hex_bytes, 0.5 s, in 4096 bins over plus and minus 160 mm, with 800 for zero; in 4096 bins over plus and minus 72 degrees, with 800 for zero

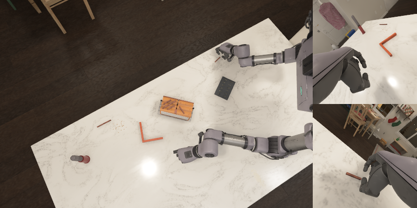R 447 1322 754, 1 100 1, -57 0 82, 7, tips 15 31 109, 22 63 110, 5 43 74, -11 40 66, -27 37 60. L 141 1209 80, -1 100 1, 98 0 21, 5, tips 15 -32 108, 22 -61 109, 5 -43 74, -11 -40 66, -27 -38 59. Base. Camera 1358, 0 96 29, 100 0 0

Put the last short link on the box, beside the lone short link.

8627DF97D800800800EC9800800800800800800800800800800800800800800800800800800800800800F18800800800800800800800800800800800800800800800800800800
